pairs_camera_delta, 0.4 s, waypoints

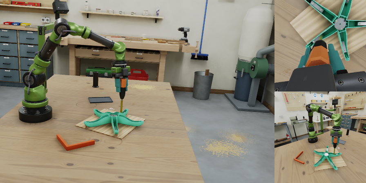R -84 -11 1525, 4 99 16, -78 13 -61, 36. Camera 626, 7 -95 -30

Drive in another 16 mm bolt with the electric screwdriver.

position x=+0 y=+4 z=+1 rotation rx=+0.3 ry=+0.0 rz=+0.1 grip=-10
